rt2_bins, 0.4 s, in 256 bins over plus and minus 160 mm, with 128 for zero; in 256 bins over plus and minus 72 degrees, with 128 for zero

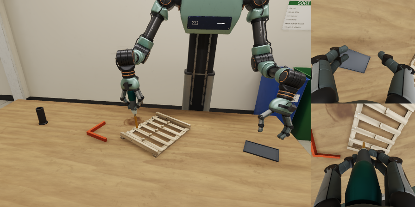R 466 -352 180, 3 10 -99, 16 98 11, 21, tips 0 -20 145, 12 20 146, -12 17 146. L 545 260 141, 34 -25 -91, -5 -97 24, 70, tips 0 44 144, 12 -43 145, -12 -43 145. Base. Camera 1306 -138 605, -90 -11 -43, -13 99 1

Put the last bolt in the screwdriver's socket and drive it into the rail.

0 123 98 111 119 130 130 242 128 128 128 128 128 128 128 128 128 128 128 128 128 128 128 113 128 128 128 128 128 128 128 128 128 128 128 128
